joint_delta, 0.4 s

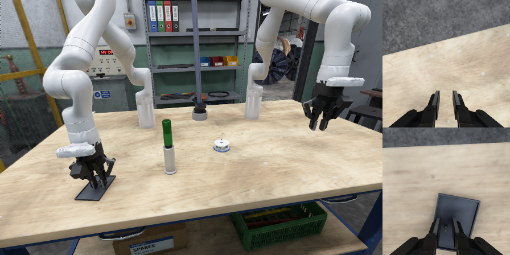R joints -13 48 1 89 -2 44 13, 571 -451 32, 0 1 -100, -4 -100 -1, 21. L joints 22 38 33 84 -21 65 28, 579 300 171, 0 0 -100, -24 -97 0, 24. Camera 1072 -215 415, -91 13 -40, 16 99 -2

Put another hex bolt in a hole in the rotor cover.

R506499503504502496495490
